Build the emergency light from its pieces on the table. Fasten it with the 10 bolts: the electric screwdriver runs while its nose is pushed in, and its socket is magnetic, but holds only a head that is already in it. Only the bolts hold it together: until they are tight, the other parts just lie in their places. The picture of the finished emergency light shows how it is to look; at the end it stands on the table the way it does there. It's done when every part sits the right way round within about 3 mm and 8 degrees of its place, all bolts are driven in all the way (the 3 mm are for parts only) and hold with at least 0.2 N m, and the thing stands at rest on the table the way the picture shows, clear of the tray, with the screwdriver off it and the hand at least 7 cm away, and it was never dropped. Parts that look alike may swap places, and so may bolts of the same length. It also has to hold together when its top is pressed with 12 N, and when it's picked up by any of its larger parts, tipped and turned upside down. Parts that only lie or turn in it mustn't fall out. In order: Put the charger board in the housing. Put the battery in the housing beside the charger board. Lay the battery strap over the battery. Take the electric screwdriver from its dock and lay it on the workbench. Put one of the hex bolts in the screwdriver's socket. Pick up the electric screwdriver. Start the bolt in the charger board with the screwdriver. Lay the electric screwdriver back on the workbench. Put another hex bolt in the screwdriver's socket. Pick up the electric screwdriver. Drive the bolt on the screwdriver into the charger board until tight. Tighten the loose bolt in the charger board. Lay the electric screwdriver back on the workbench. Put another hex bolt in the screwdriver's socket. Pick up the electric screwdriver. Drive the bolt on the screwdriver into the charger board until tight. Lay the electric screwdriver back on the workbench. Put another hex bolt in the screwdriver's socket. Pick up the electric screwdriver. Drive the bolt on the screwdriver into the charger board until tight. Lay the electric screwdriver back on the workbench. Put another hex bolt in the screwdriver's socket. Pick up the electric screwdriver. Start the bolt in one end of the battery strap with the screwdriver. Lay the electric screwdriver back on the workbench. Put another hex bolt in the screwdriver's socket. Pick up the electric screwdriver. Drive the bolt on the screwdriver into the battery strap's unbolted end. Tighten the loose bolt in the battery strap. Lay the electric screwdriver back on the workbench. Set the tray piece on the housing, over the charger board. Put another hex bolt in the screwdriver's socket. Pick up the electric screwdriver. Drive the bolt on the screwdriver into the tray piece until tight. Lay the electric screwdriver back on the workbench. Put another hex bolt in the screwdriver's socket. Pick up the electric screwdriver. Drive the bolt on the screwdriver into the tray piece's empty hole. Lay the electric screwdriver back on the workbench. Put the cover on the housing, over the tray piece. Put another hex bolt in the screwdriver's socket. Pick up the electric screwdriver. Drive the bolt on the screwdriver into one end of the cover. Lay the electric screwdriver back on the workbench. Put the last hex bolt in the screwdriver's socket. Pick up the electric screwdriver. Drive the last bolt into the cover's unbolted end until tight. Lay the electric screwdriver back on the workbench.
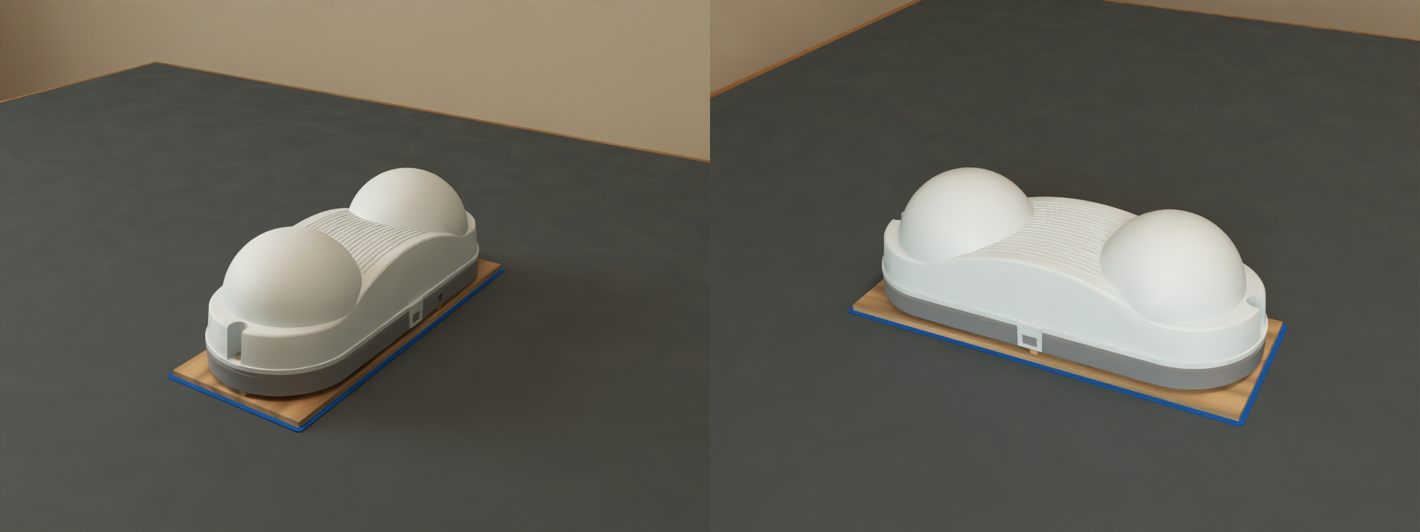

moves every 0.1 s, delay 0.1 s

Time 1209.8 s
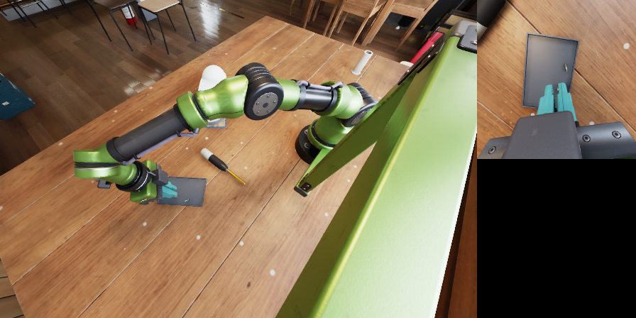C562 R449620286522597505525499403009e508549310

R500500500500500500500
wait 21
R500500500500500500504
R501503500
R502507500
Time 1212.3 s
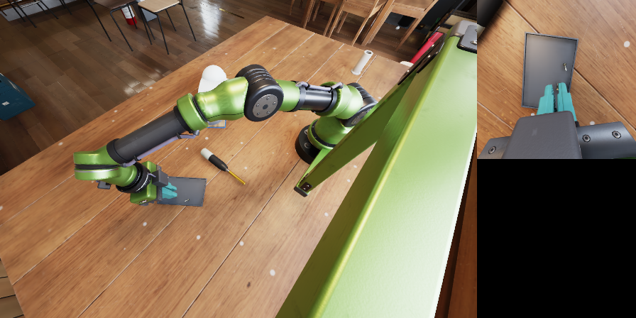C562 R449621285522597505525500403009e508549310

R503511501500499500500
R503516502500498500500
R503517501
R503515501500499500500
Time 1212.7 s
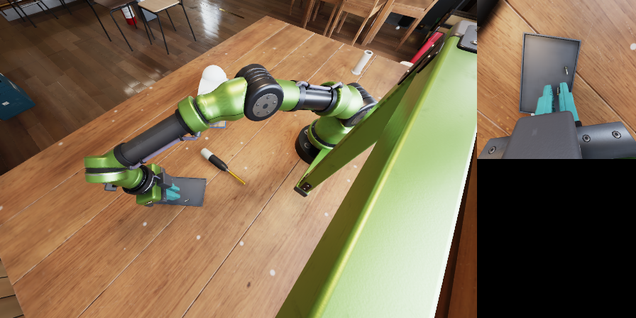C562 R450626286522597506526500404013e508549310

R503511501
R502507501
hold
hold
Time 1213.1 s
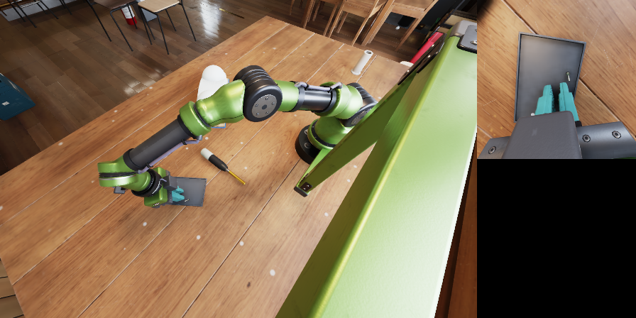C562 R451631286522597506527500404013e508550310

R500501500500500500496
hold
hold
R501501500500500500497
hold
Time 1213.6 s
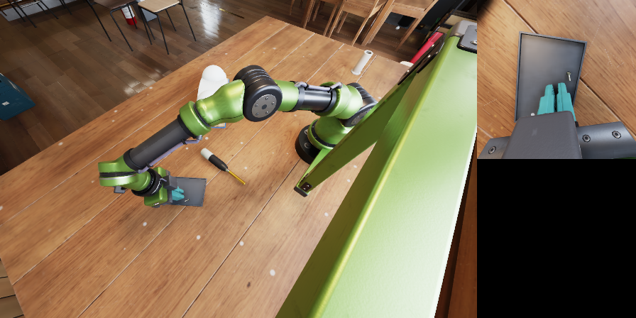C562 R451631286521598506527500404003e508550310

hold
R500501499500500500497
hold
R500501500
